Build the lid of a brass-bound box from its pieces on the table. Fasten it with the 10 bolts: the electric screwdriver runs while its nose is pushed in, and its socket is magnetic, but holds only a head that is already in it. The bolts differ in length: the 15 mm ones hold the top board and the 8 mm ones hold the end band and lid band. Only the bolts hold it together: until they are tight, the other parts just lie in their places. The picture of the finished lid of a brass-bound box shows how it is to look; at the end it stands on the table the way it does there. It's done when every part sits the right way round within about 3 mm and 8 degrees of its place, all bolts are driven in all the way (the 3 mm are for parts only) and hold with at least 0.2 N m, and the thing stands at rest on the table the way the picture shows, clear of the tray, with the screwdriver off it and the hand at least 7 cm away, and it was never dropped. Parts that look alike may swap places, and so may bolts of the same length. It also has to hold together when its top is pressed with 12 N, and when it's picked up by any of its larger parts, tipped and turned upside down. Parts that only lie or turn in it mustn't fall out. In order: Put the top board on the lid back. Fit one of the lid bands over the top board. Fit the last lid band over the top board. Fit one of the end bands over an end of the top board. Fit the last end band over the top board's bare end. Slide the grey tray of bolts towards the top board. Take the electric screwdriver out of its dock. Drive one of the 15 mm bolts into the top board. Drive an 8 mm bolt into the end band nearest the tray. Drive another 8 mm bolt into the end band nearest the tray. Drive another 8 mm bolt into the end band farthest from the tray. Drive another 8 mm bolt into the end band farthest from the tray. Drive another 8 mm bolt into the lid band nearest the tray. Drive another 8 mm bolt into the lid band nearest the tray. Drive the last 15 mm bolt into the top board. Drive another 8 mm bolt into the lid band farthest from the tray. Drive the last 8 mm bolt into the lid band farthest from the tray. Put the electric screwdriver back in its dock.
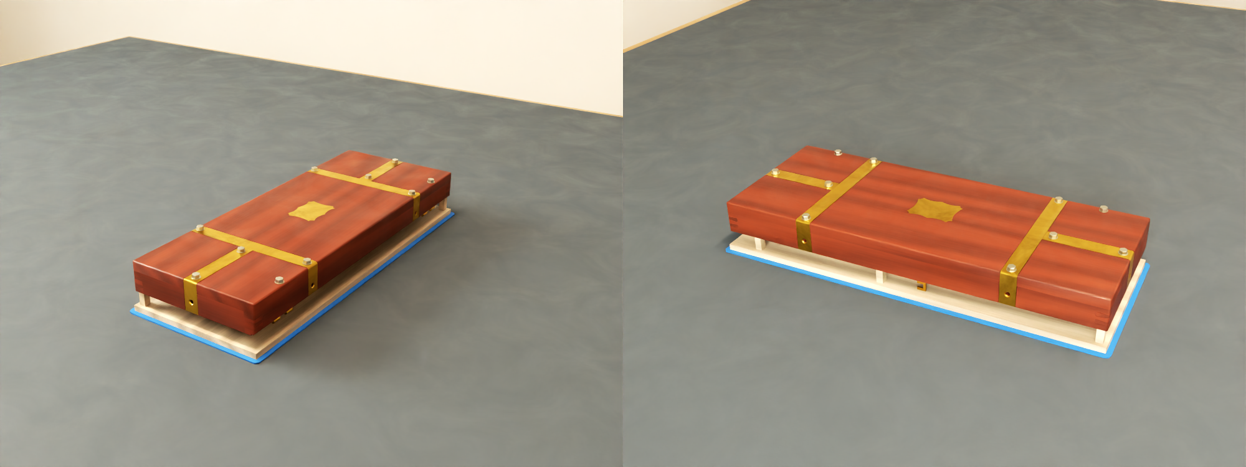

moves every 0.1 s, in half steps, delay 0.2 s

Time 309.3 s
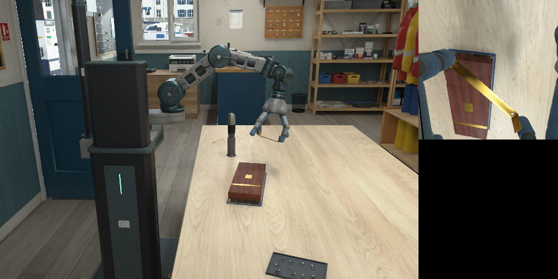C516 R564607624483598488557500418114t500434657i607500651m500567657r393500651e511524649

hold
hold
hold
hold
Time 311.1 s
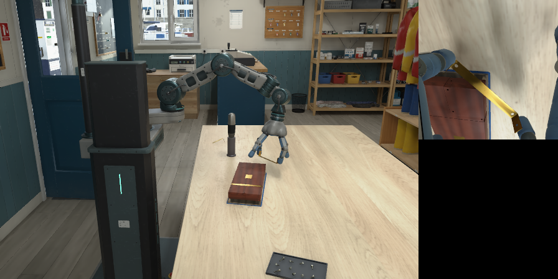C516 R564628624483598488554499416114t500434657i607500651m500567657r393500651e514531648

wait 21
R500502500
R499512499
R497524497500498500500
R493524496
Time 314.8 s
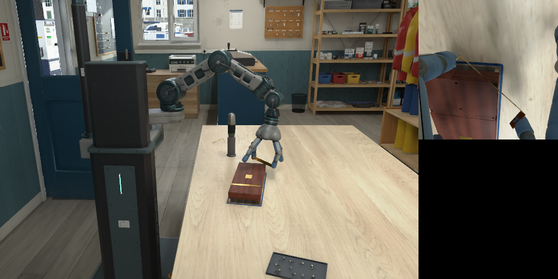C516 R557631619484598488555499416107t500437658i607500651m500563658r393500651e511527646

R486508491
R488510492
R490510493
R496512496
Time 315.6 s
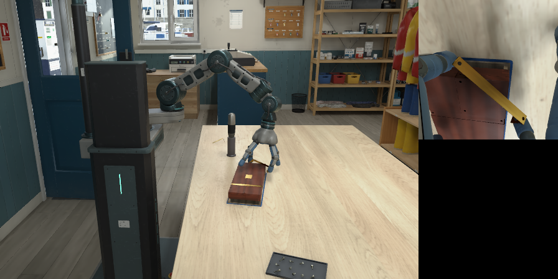C516 R554635617483598488555499416108t500437657i607500651m500564657r393500651e511528644

R507510504
R507508504
R507506504
R507502504
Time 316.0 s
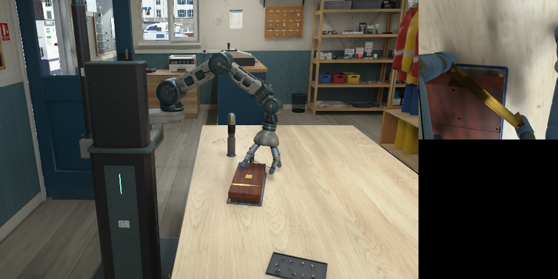C516 R556637618483598488555499416107t500437657i607500651m500563657r393500651e513530645

R507500504
R508500506
R508500506
R504500504
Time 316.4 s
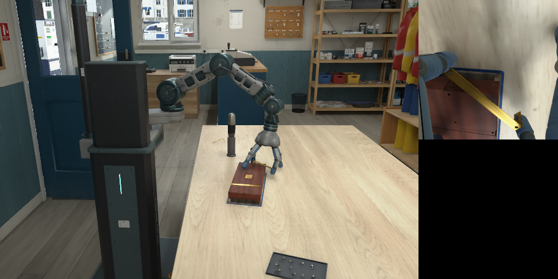C516 R557638619484598488555499416107t500437657i607500651m500563658r393500651e513532645

hold
hold
hold
hold
hold
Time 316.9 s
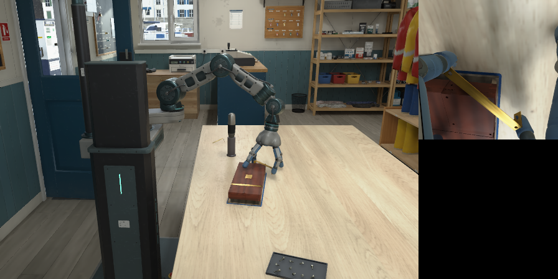C516 R558638619484598488555499416107t500437657i607500651m500563658r393500651e514532645

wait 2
R500498500t500506500m500490500
R500488500t500510499i498500501m500485499r502500501
R499474499t500512499i495500503m500482499r504500502
R494460497500498500500i494500503m500481498r505500503
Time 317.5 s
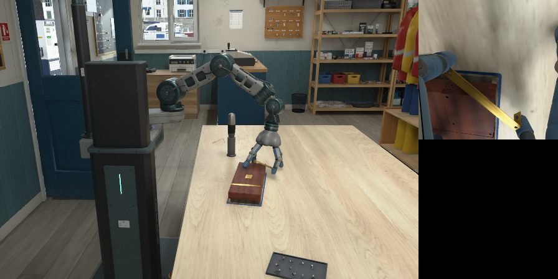C516 R558637619484598488555499416107t500437657i607500651m500563658r393500651e513531645

R489454494500492500500i494500503r506500503
R482464484501476501500i495500503r505500503
R478482474501460501500r504500502
R477496469500450500500r503500501
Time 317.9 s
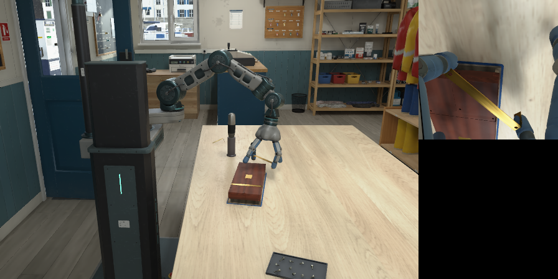C516 R556629618485598488559499419106t500438657i601500654m500563657r399500654e510525646

R474500469500446500500i498500501
R473500471499444501500
R474500469499446501500
R476500471500450500500
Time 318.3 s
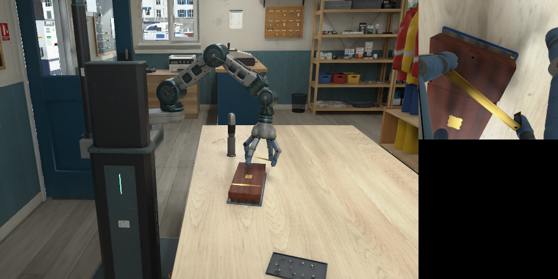C516 R551628612490598483584500446106t500438657i598500656m500563657r403500656e505520644

R478500474500458500500
R486500483500474500500
hold
hold
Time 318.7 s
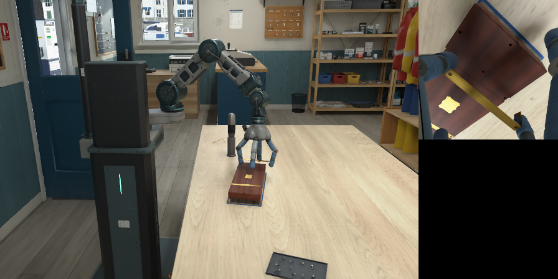C516 R547628606496598481598500478106t500438657i597500656m500563657r403500656e501516641

hold
hold
hold
hold
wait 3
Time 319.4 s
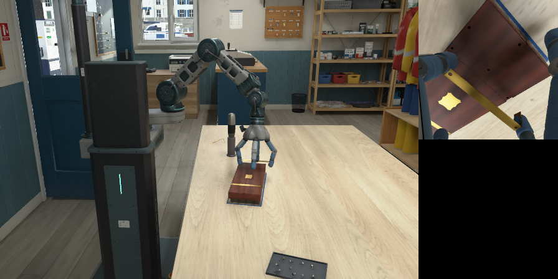C516 R547628606496598481598500479106t500438657i597500656m500563657r403500656e501516641

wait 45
R500502503
R501510504
R501518507500502503500
R501516504
R501510501
R500504500
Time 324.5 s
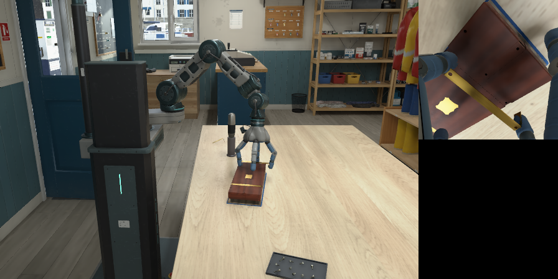C516 R547631607495598481598501479106t500438657i597500656m500563657r403500656e503518641

R500502500
hold
hold
Rt500512499
hold
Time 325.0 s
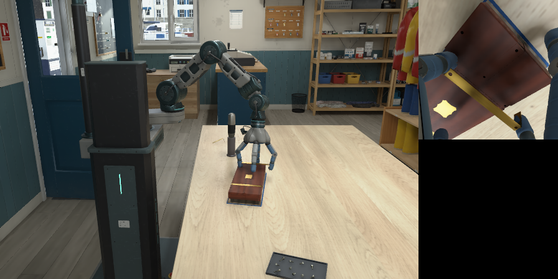C516 R547632607495598481598501479106t500439657i597500656m500563657r403500656e503518641

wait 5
R494502500
R490502498
R487502498
R489500500
R489500500
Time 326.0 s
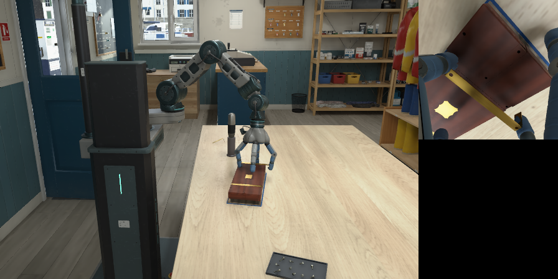C516 R546632606495598481598501479106t500439657i597500656m500564657r403500656e503517641

R490500501
R490500504
R491500505
R493502504500498500500
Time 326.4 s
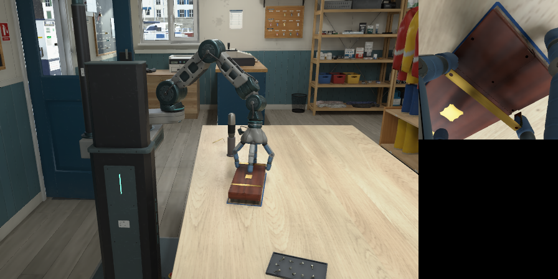C516 R543632607495598481598501479106t500439657i597500656m500564657r403500656e502516641

R494502503
R496500501
R496500501500502500500
hold
